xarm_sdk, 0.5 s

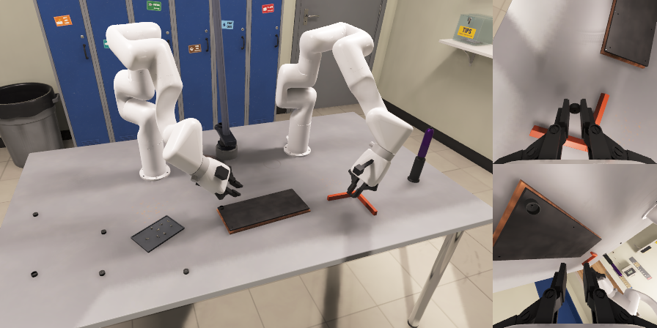R 407 -87 113, 0 73 -69, -73 47 50, 24. L 516 329 94, 1 -48 -87, -93 -33 18, 16. Camera 1318 -363 816, -80 28 -54, 32 95 2
right.set_servo_cartesian([407.0, -86.9, 113.2, 144.1, 32.2, -143.5])
right.set_gripper_position(233)
left.set_servo_cartesian([515.6, 328.7, 93.6, 168.5, -26.8, -64.9])
left.set_gripper_position(149)

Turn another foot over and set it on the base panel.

right.set_servo_cartesian([418.7, -70.4, 136.5, 118.0, 37.3, -161.7])
left.set_servo_cartesian([486.8, 247.2, 113.8, 149.0, -38.8, -46.3])
left.set_gripper_position(93)
